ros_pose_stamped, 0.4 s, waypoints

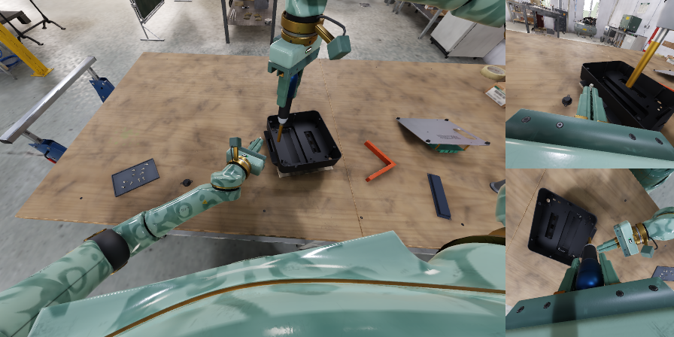R 486 -160 283, -1 0 -100, -62 79 1, 34. L 508 -102 96, 77 -59 -24, -60 -80 0, 2. Base. Head -11 59. Camera 154 -13 543, 50 -10 -86, -19 -98 0
right_pose: {position: {x: 0.4860, y: -0.1604, z: 0.2828}, orientation: {x: 0.325, y: -0.946, z: -0.002, w: 0.003}}
right_gripper: {position: 0.0340}
left_pose: {position: {x: 0.5081, y: -0.1022, z: 0.0961}, orientation: {x: 0.748, y: -0.251, z: 0.583, w: 0.196}}
left_gripper: {position: 0.0018}
base: {forward: 0.0000, left: 0.0000, turn_left: 0.000}
head: {pan: -0.191, tilt: 1.037}

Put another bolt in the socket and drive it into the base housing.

right_pose: {position: {x: 0.5282, y: -0.1089, z: 0.2857}, orientation: {x: 0.326, y: -0.946, z: -0.003, w: 0.000}}
right_gripper: {position: 0.0004}
left_pose: {position: {x: 0.5181, y: -0.0964, z: 0.0846}, orientation: {x: 0.751, y: -0.240, z: 0.585, w: 0.187}}
left_gripper: {position: 0.0000}
head: {pan: -0.192, tilt: 1.034}
